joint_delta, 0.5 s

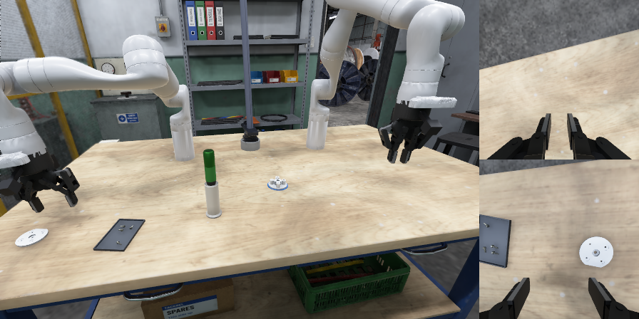R joints -1 71 84 82 -72 92 79, 512 -626 85, 1 10 -99, -4 -99 -10, 80. L joints 22 38 33 84 -21 64 28, 579 300 171, 0 0 -100, -24 -97 0, 24. Camera 1072 -216 415, -91 13 -40, 16 99 -2

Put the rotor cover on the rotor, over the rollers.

R456538508410482469381500
